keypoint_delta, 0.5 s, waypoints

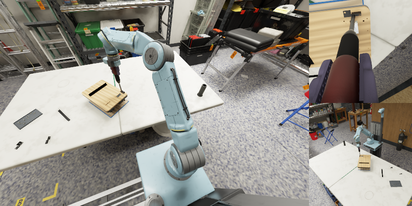R -238 401 568, 0 99 -11, 89 -5 -45, 34. Base. Camera 673, 0 78 62, 100 0 0

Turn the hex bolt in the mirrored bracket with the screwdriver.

R494505499517500494498499504 B500500500
